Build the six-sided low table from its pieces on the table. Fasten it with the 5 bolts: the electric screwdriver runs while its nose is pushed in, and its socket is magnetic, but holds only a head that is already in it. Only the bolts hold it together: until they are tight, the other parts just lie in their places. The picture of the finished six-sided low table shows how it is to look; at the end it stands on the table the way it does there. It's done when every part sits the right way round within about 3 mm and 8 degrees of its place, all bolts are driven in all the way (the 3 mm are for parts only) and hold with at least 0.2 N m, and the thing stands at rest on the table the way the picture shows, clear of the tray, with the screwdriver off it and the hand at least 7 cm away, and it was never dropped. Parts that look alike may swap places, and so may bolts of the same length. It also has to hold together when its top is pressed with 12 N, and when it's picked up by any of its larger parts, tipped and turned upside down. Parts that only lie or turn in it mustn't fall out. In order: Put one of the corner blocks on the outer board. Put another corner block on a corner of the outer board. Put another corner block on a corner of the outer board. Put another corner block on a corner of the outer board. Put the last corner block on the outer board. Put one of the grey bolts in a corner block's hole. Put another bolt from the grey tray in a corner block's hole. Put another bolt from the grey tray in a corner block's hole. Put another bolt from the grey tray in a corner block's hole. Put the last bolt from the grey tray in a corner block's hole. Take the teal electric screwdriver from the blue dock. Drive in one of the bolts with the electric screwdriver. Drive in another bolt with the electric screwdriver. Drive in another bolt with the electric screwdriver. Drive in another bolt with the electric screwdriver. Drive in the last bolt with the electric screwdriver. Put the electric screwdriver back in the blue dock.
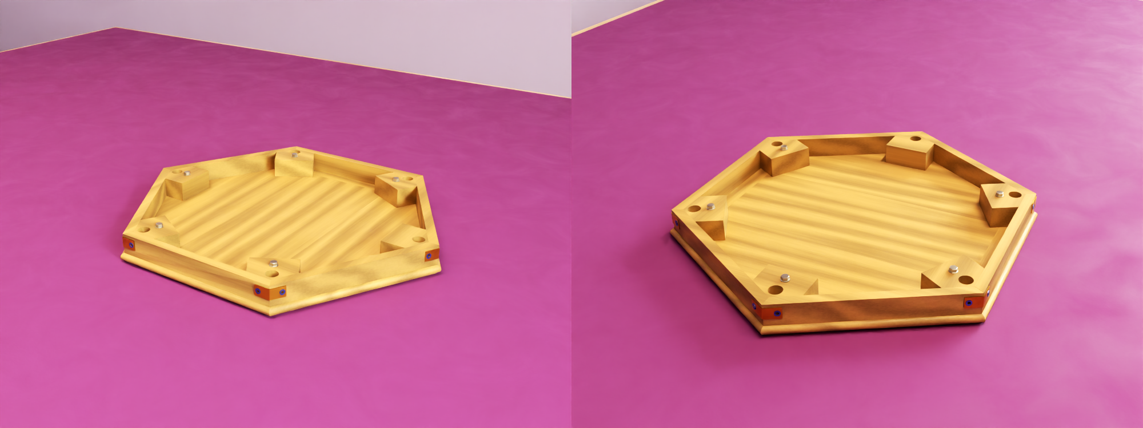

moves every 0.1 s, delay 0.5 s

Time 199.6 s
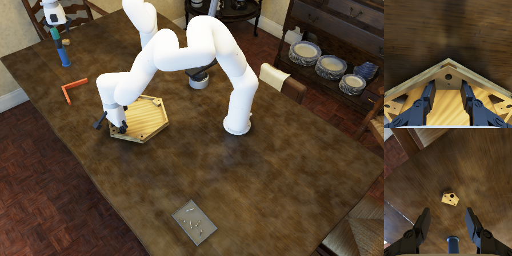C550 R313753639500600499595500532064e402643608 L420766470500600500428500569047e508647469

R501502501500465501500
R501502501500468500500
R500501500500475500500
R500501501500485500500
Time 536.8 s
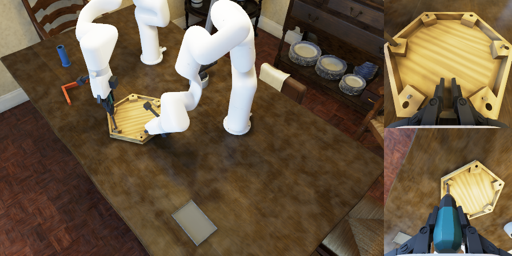C550 R418721467500600499521500598033e435639570 L454764473447568550569500572012e529634476

R500486499
R500490500
hold
hold
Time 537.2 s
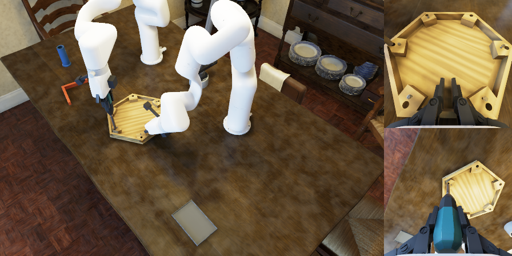C550 R417719466500600499521501598033e435639570 L454764473447568550569500572012e529634476

hold
hold
hold
hold
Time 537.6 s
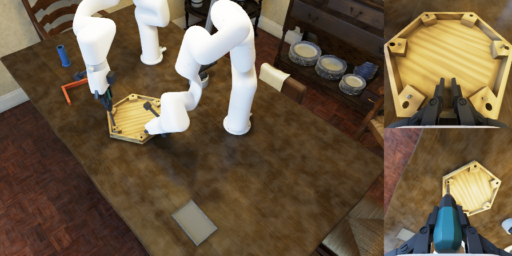C550 R418714466500600499521501598033e436638571 L454764473447568550569500572012e529634476

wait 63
L500502500
L500504500
L500507500
hold
hold
hold
L501506500
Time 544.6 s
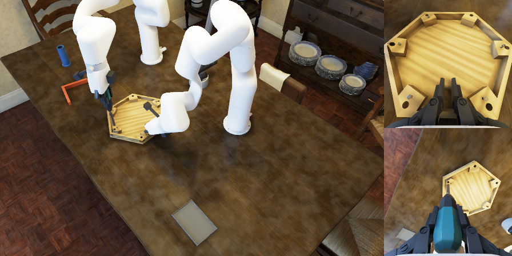C550 R417714466500600499521501598033e436638571 L454764473446568551569501572013e529634476

hold
hold
hold
hold
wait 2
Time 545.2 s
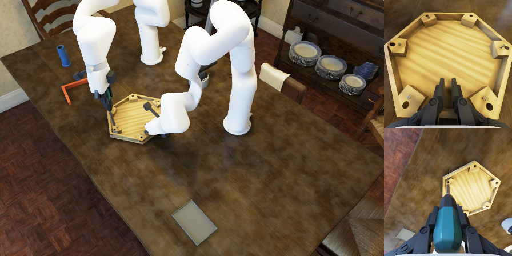C550 R417714466500600499521501598033e436638571 L454764473446567551569500572013e528634476

L501505500e497501496
hold
hold
L501506500
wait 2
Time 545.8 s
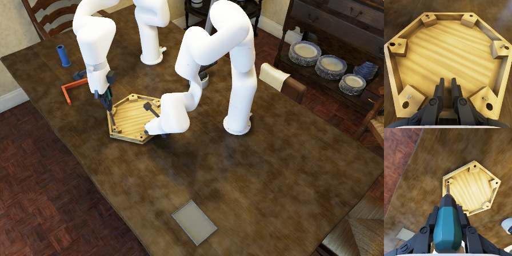C550 R417714466500600499521501598033e436638571 L454764473446567551569500572013e529634476

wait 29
R501499500
R506498498
R513496496
R523494493
R531494492
R538497490
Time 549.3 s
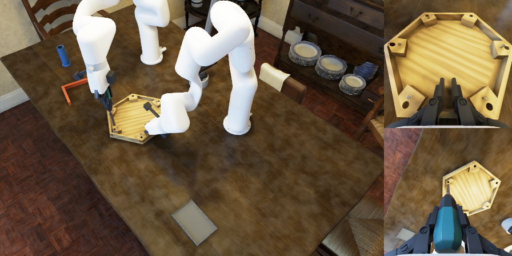C550 R418714466500600499521501598033e436638571 L454764473446567551569500572013e529634475

R541500489
R540505491
R536508493
R524510495
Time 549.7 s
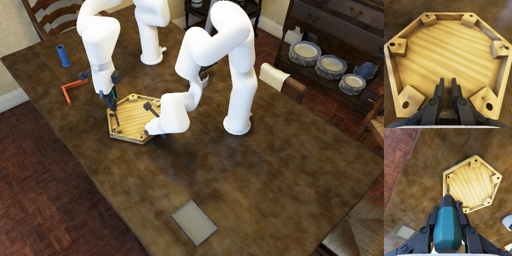C550 R426713464500600499521501598033e437639570 L454764473446567551569500572013e529634475

R513512498
R503510500
R500503500
hold
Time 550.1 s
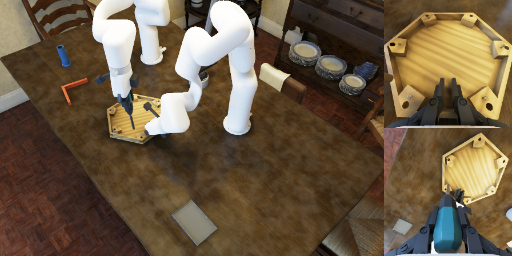C550 R443714460500600499521501598033e440640567 L454764473446567551569500572013e529634475

hold
hold
hold
hold
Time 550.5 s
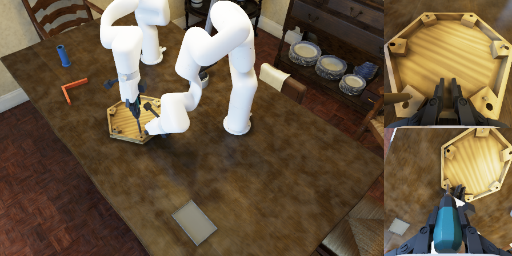C550 R446718460500600499521501598033e441641566 L454764473446567551569500572013e529634475

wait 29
R500501500
R500504500
R500505500
R500503500
R500501500
R500502500
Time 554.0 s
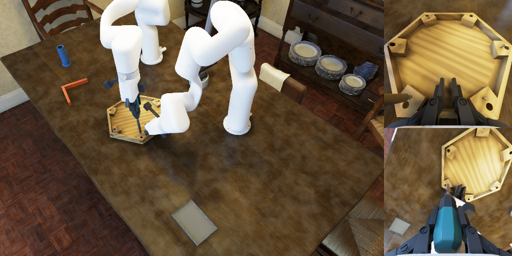C550 R446718460500600499521501598033e441641566 L454764473446567551569500572013e529634475

R500502500
R500503501
R500504501
R500504501
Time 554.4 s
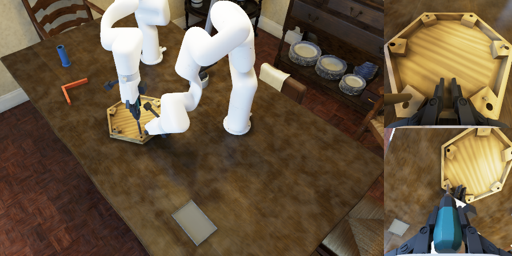C550 R446720460500600499521501598033e441641565 L454764473446567551569500572013e529634475

R500505501
R500506501
R500506501
hold
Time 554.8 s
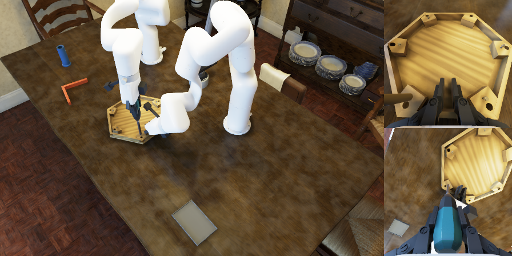C550 R446721460500600499521501598033e441641566 L454764473446567551569500572013e529634475

hold
hold
hold
hold
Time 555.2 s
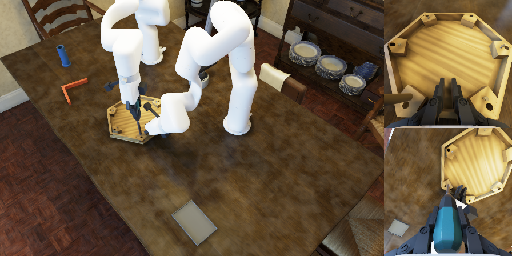C550 R446722460500600499521501598033e441641565 L454764473446567551569500572013e529634475

hold
R500505501
R500506501
hold
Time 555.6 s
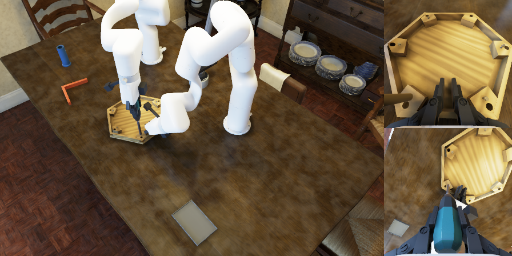C550 R446722460500600499521501598033e441641565 L454764473446567551569500572013e529634475

hold
hold
R500506501
hold
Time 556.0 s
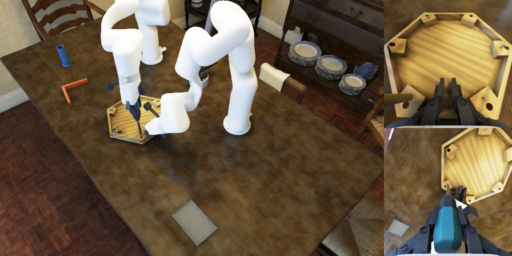C550 R446722460500600499521501598033e441641565 L454764473446567551569500572013e529634475

hold
hold
R500506502
hold
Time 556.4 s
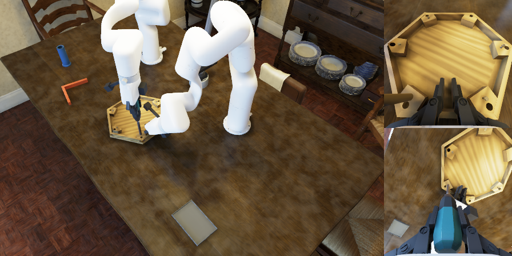C550 R446722460500600499521501598033e441641565 L454764473446567551569500572013e529634475

hold
hold
R500506501
hold
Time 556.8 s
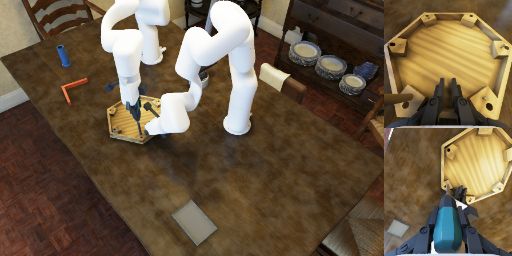C550 R446722460500600499521501598033e441641565 L454764473446567551569500572013e529634475

hold
hold
R500506501
hold
